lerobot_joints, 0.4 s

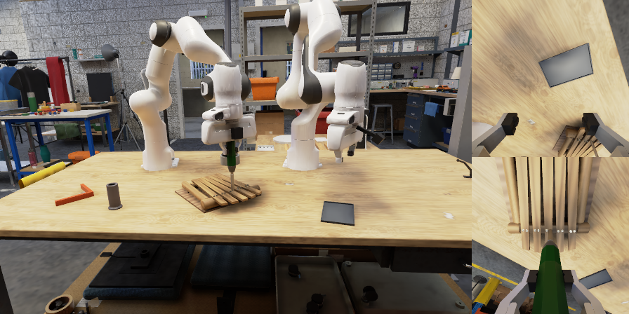R joints 77 22 -33 115 16 47 -5, 483 70 192, 1 1 -100, -65 76 0, 29. L joints -19 1 9 143 0 36 -135, 520 440 180, -1 0 -100, 82 -57 0, 80. Camera 1460 198 436, -96 -11 -26, -10 99 -4
{"right_j1.pos": 76.5, "right_j2.pos": 22.3, "right_j3.pos": -32.7, "right_j4.pos": 114.7, "right_j5.pos": 16.1, "right_j6.pos": 47.0, "right_j7.pos": -5.4, "right_grip.pos": 36, "left_j1.pos": -19.3, "left_j2.pos": 1.0, "left_j3.pos": 9.4, "left_j4.pos": 142.9, "left_j5.pos": -0.1, "left_j6.pos": 36.4, "left_j7.pos": -134.7, "left_grip.pos": 100}

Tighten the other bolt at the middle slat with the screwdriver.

{"right_j1.pos": 76.3, "right_j2.pos": 22.7, "right_j3.pos": -32.5, "right_j4.pos": 114.8, "right_j5.pos": 16.6, "right_j6.pos": 46.7, "right_j7.pos": -5.7, "right_grip.pos": 0, "left_j1.pos": -19.3, "left_j2.pos": 1.0, "left_j3.pos": 9.4, "left_j4.pos": 142.9, "left_j5.pos": -0.1, "left_j6.pos": 36.4, "left_j7.pos": -134.7, "left_grip.pos": 100}
